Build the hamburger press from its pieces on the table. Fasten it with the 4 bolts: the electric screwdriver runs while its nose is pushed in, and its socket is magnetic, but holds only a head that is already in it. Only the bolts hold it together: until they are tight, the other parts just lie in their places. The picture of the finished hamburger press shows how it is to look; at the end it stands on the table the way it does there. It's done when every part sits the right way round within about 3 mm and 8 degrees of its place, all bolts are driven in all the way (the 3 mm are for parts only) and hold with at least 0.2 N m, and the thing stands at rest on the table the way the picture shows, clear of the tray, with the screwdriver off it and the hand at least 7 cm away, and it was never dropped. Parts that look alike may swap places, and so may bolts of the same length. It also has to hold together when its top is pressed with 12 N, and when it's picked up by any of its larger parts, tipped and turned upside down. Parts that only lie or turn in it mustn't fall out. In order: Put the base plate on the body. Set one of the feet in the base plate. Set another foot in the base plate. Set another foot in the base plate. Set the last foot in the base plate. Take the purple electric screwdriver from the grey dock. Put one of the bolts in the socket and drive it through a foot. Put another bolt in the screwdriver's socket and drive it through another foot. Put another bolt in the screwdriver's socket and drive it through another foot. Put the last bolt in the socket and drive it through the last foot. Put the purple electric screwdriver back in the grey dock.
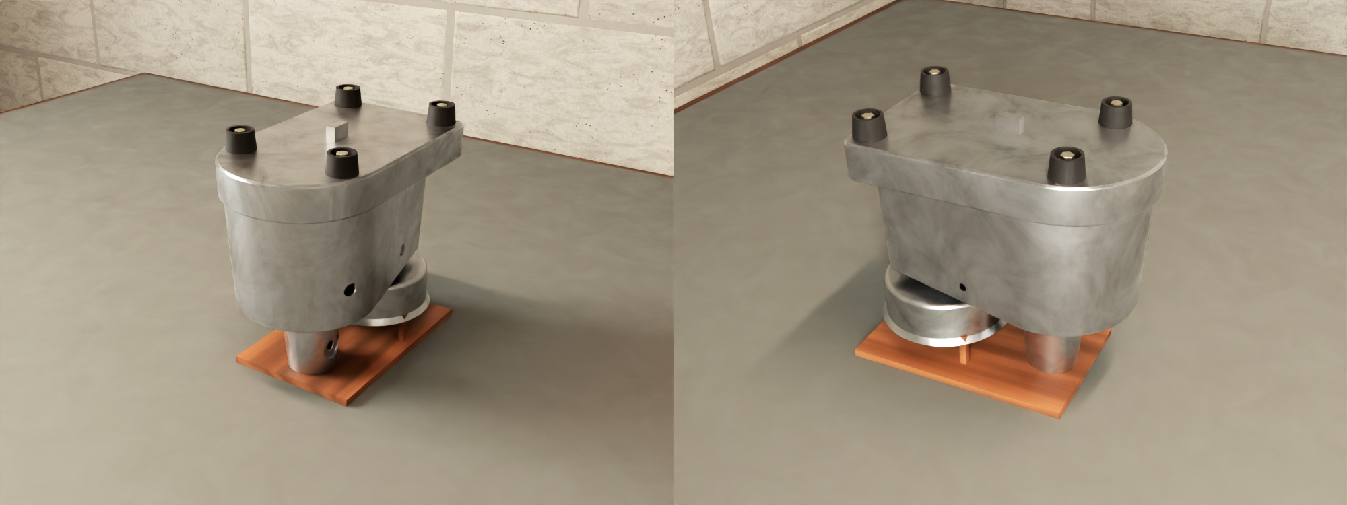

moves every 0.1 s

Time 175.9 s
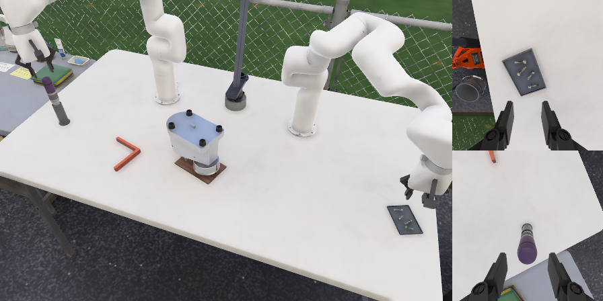C545 R319689543511599487425499434058e413614583 L653723420502600507407500537040e586627492

L503507489505535497500
L504509490504535497500
L504511490504535497500e499506493
L504511489503535496500
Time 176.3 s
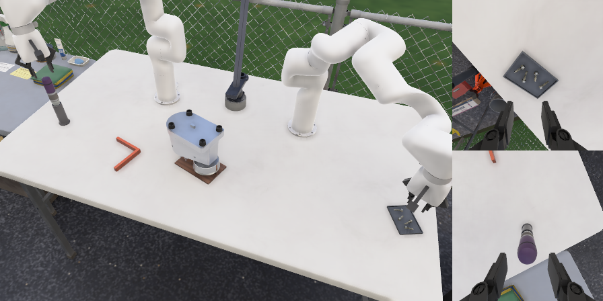C545 R319689543511599487425499434058e413614583 L655727415511599510437499578040e587630489

L502513489502535496500
L503514491502533496500
L503515491501532495500
L501516491501530495500
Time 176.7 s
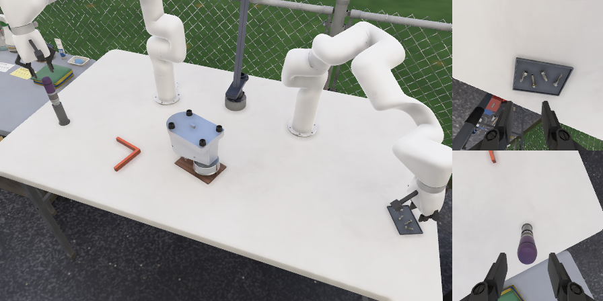C545 R319689543511599487425499434058e413614583 L656733411521598505481499598040e587631488

L501515493500525496500
L501514494499522497500
L501515497499518497500
L501513497499514498500
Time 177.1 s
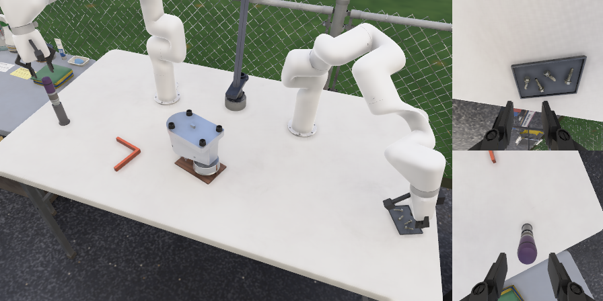C545 R319689543511599487425499434058e413614583 L657739409526597498510500600040e588631488

L501510498500510498500
L502507500500506499500
L499504500499504500500
L501501501
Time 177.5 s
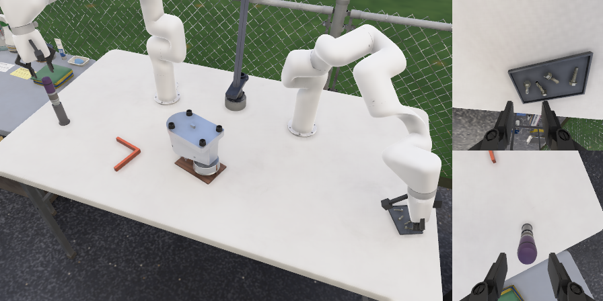C545 R319689543511599487425499434058e413614583 L657742409526596495519500598040e589632487

L501499500500500500500
hold
hold
hold
hold
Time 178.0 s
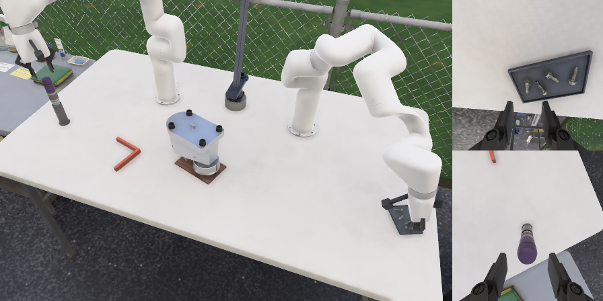C545 R319689543510599487425499434058e413614583 L657741409526596495518500598040e590632487

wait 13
R500501500500500499494
R500503500
R499507501
R499513502e500501495
